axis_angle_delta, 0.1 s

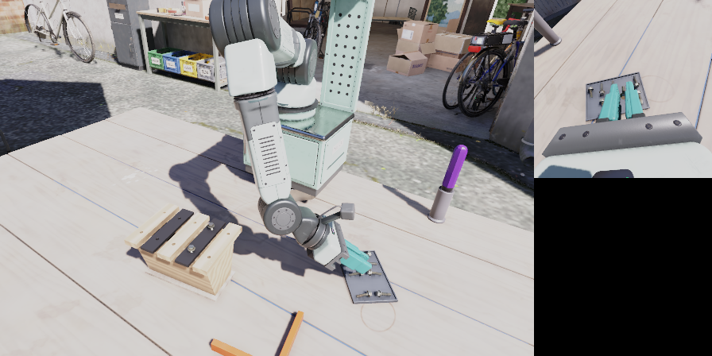R 278 317 73, -44 67 -60, 83 55 0, 14. Camera 817 419 596, -72 -45 -53, -55 84 2

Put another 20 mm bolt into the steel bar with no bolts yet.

position: 2.7 -3.9 1.9; rotation: -0.79 -0.53 -0.31 9.3; gripper: 0.0
